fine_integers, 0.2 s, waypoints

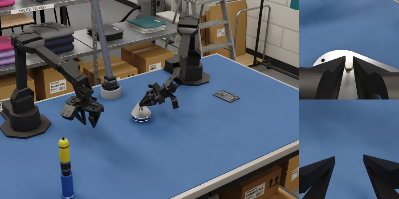R 418 -342 140, -8 16 -98, 91 41 0, 40. L 278 1 67, -40 -68 -62, -86 50 0, 10. Camera 1790 -1032 1016, -73 52 -45, 58 82 1
41784,-34199,14011,-16206,-25042,-1423,4036,27795,112,6722,11456,-19908,5512,1029

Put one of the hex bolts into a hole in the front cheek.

41784,-34199,14012,-16206,-25042,-1423,4033,27794,89,6544,11419,-19919,5526,596
